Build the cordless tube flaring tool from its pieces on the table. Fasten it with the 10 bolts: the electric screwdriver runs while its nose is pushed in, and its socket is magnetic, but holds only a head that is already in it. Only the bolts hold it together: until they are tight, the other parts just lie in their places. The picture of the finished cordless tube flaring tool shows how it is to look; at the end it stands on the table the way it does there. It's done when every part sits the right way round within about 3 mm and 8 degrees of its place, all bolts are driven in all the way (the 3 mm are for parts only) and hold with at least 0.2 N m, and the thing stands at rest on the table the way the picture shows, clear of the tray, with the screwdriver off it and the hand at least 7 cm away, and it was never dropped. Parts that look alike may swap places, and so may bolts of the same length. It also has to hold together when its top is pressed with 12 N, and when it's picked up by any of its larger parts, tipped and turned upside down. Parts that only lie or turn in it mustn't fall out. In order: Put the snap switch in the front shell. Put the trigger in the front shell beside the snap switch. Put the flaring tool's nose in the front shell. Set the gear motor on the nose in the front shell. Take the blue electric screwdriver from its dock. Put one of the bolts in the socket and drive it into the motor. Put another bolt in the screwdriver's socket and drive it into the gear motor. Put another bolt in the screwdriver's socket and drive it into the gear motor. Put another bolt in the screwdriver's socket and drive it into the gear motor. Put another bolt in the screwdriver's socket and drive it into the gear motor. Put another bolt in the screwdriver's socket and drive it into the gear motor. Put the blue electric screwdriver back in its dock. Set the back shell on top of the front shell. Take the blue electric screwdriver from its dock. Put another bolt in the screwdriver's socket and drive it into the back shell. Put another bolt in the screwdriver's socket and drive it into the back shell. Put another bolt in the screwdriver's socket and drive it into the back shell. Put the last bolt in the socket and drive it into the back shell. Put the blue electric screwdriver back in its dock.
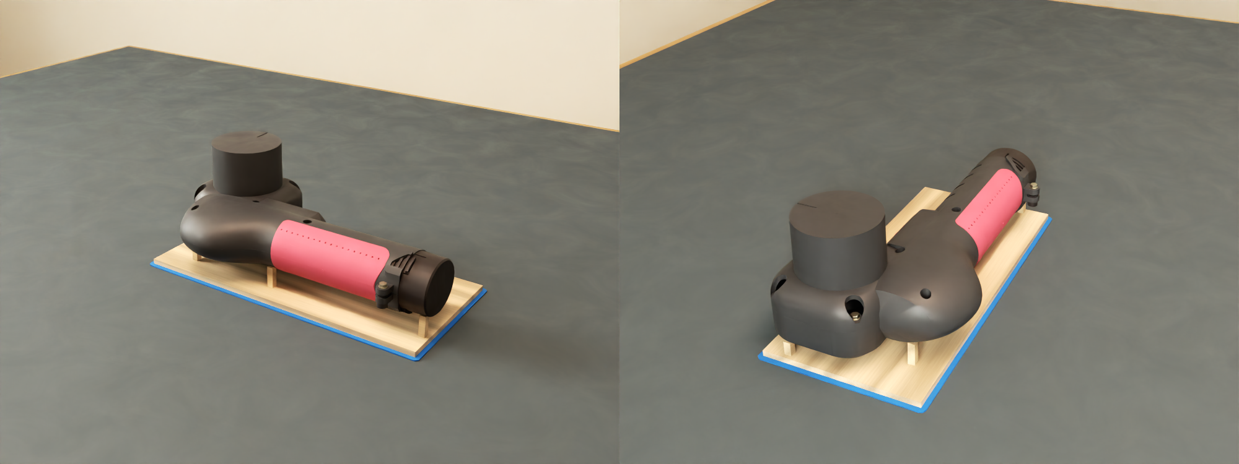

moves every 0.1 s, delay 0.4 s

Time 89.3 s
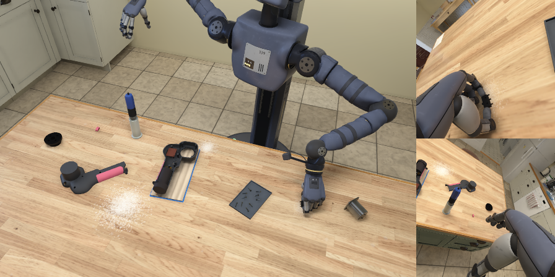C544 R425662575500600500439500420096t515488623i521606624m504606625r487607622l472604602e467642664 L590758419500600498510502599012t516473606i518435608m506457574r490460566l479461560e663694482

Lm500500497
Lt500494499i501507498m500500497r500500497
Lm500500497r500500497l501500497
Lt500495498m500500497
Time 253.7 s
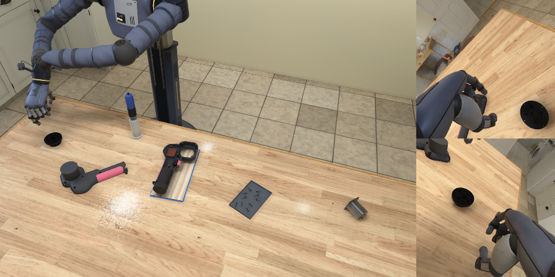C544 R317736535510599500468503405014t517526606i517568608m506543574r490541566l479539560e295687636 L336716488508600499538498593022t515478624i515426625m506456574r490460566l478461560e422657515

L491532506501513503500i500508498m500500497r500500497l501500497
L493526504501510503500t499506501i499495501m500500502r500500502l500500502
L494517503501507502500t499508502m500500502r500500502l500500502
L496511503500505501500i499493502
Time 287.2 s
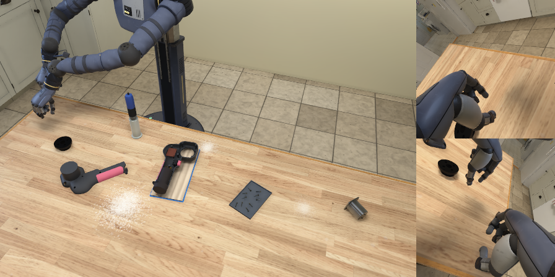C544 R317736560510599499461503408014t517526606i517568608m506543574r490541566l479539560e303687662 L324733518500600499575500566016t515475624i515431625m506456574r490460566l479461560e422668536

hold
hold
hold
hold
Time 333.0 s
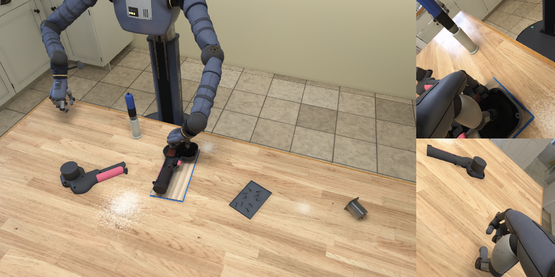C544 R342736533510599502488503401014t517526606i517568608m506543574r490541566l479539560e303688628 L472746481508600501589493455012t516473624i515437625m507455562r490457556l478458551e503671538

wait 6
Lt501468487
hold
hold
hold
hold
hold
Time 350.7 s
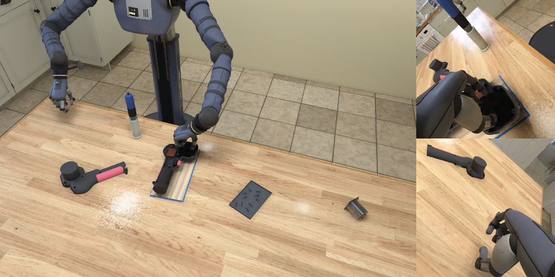C544 R342736533510599502488503401014t517526606i517568608m506543574r490541566l479539560e302688628 L477741479500600500596500471025t515481624i515425625m506456574r490460566l479461560e513671543

L500500500500500501500
hold
L500500500500500500500
hold
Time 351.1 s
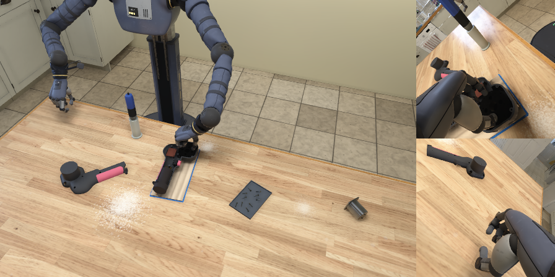C544 R342736533510599502488503401014t517526606i517568608m506543574r490541566l479539560e302688628 L478741479500600500596500472025t515481624i515425625m506456574r490460566l479461560e513671543

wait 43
L500502500
L501505500
L500506501
L500506501
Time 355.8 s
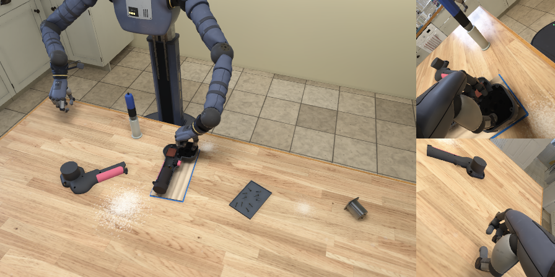C544 R342736533510599502488503401014t517526606i517568608m506543574r490541566l479539560e303688628 L478741479500600500596500472025t515481624i515425625m506456574r490460566l479461560e513671543

L500504500
hold
hold
hold
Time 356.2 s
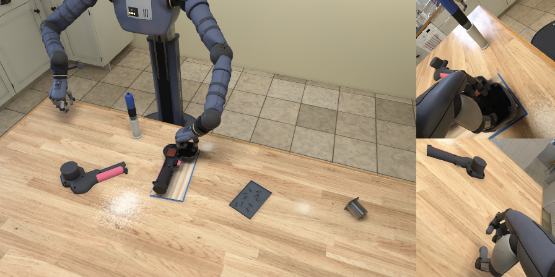C544 R342736533510599502488503401014t517526606i517568608m506543574r490541566l479539560e303688628 L478744479500600500596500472025t515481624i515425625m506456574r490460566l479461560e512672543

hold
hold
Li499500500
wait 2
L500500500500501500500
L500500500500503500500
L501500500500504500500
L501500500500505500500
L500500500500505500500
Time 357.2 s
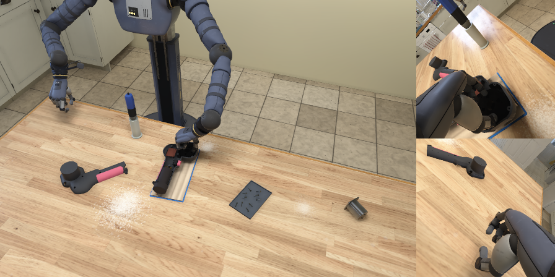C544 R342736533510599502488503401014t517526606i517568608m506543574r490541566l479539560e303688628 L478744479500600500596500471025t515481624i515425625m506456574r490460566l479461560e512672542

L500500500500505500500
L501500500500505499500
L500500500500505499500i501500500
L500499500500505500500
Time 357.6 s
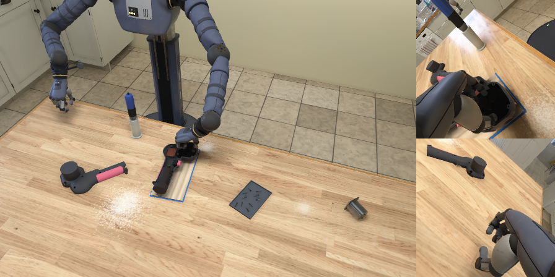C544 R342736533510599502488503401014t517526606i517568608m506543574r490541566l479539560e303688628 L478744479499600500594500465025t515481624i515425625m506456574r490460566l479461560e509672541

L500499500500505500500
L500500500500504500500
hold
hold
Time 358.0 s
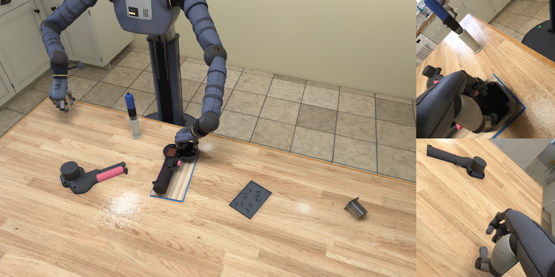C544 R342736533510599502488503401014t517526606i517568608m506543574r490541566l479539560e302688628 L478744479500600500591500458025t516481624i515426625m506456574r490460566l479461560e506671540

hold
hold
hold
hold
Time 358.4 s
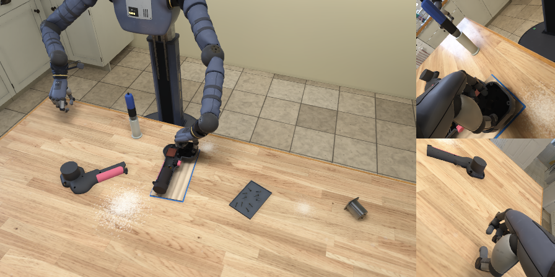C544 R342736533510599502488503401014t517526606i517568608m506543574r490541566l479539560e302688628 L478744479500600500589500454026t515482624i515425625m506456574r490460566l479461560e504671538

L499498500
L499495500t500499500
L500493500
L500493501
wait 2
L500500500
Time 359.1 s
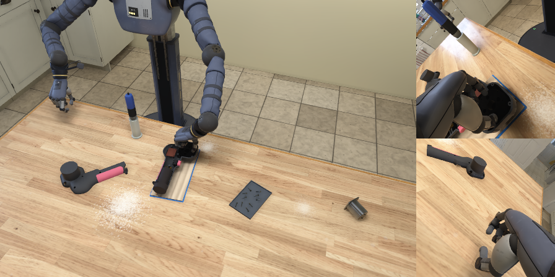C544 R342736533510599502488503401014t517526606i517568608m506543574r490541566l479539560e302688628 L478742479500600500589500454025t515481624i515425625m506456574r490460566l479461560e505671539

hold
hold
hold
hold
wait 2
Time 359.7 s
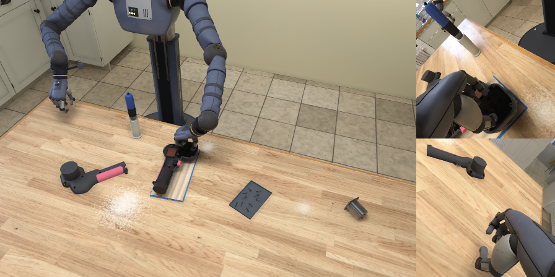C544 R342736533510599502488503401014t517526606i517568608m506543574r490541566l479539560e302688628 L478741479500600500589500454025t515481624i515425625m506456574r490460566l479461560e506670539

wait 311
R500495500 L500495500
R499489500 L500487500
R499480499 L501477502
R500473499 L501469505e523486505
R500465499 L500460508
R500458500 L497453510
R499453500 L495449511
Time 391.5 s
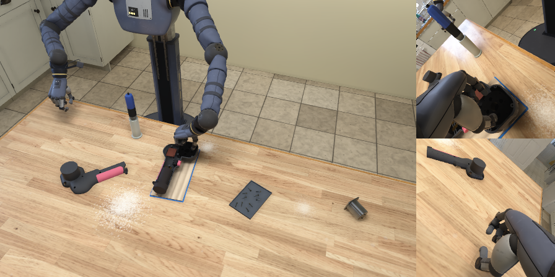C544 R342733533510599502488503401014t517526606i517568608m506543574r490541566l479539560e302687628 L478739479500600500589500454025t515481624i515425625m506456574r490460566l479461560e508669539

R499453500 L495447512
R500455500 L496449513
R500458500 L496452512e513481504
R500464500 L497458510
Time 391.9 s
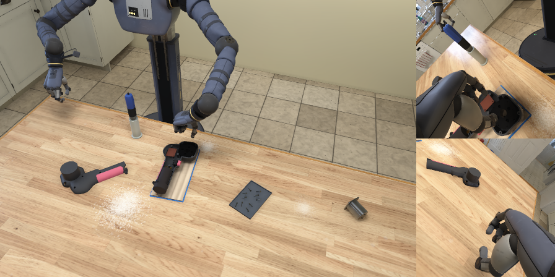C544 R342716533510599502488503401014t517526606i517568608m506543574r490541566l479539560e299681624 L477719483500600499589499454025t515481624i515425625m506456574r490460566l479461560e521661543

R500471501 L497466509
R500479501 L497476507
R501487501 L499484505
R501493501 L499491502
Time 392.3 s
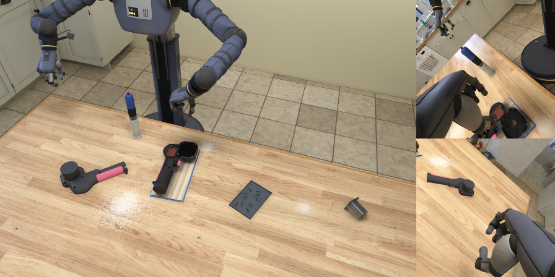C544 R342696533510599502488503401014t517526606i517568608m506543574r490541566l479539560e297675619 L475697488500600499589499454025t515481624i515425625m506456574r490460566l479461560e527653545

hold
hold
L500500500
hold
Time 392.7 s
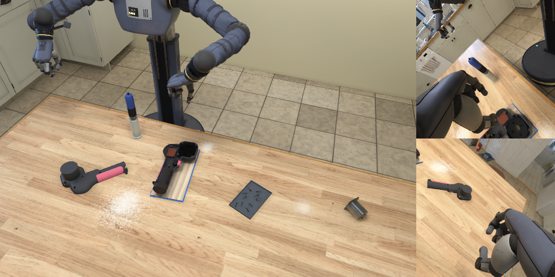C544 R342689533510599502488503401014t517526606i517568608m506543574r490541566l479539560e297673617 L475688491500600499589500454025t515481624i515425625m506456574r490460566l479461560e528651546

hold
B500500501
R502500498 L503500501 B500500506
R505500495500499500500 L507500502500499500500 B500500514
R510500493500497500500 L513500504500497500500 B500500522
R514500492500496500500 L518501506500497500500 B500500529
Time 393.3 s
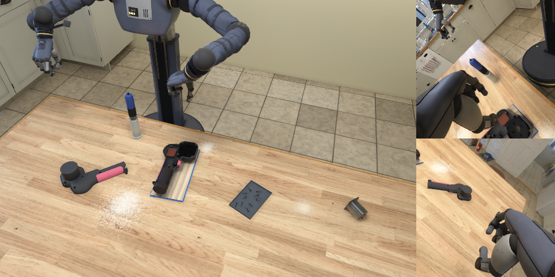C544 R342688533510599502488503401014t517526606i517568608m506543574r490541566l479539560e297673617 L474687491500600500589500454025t515481624i515425625m506456574r490460566l479461560e528651546

R514499491500497500500 L518500507500497500500 B500500536
R513499492500497500500 L516500507500497501500 B500500542
R512500493500497500500 L515500507500497501500 B500500548
R512500494500497500500 L514500508500497500500 B500500554
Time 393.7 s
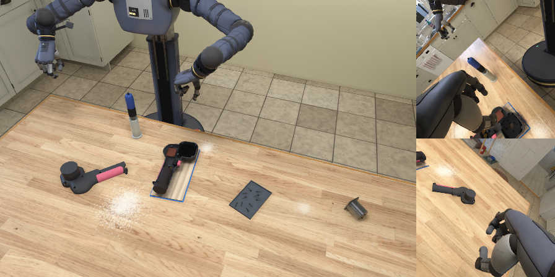C544 R350688527511599503495503400014t517526606i517568608m506543574r490541566l479539560e301674605 L485687495501600500592499461025t515481624i515425625m506456574r490460566l479461560e537651555

R513500495500497500500 L513499508500497500500 B500500560
R513500496 L512500508500497500500 B500500565
R512500497499498500500 L511500509 B500500569
R510499498499498500500 L509500509500498500500 B500500573
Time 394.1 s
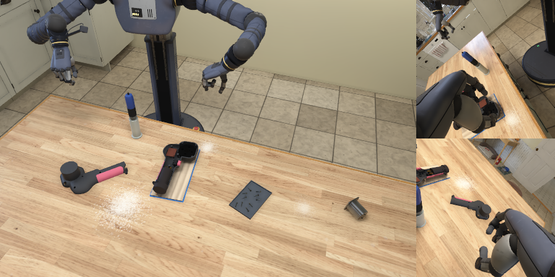C544 R372688515510599505514504401014t517526606i517568608m506543574r490541566l479539560e312675582 L511687508500600500598500478025t515481624i515425625m506456574r490460566l479461560e553650578

R508499499500498500500 L507499508500498500500 B500500576
R507499499500498500500 L506499507500498500500 B500500579
R507500500 L505500506 B500500581
R506500501500499500500 L503500505500499500500 B500500582
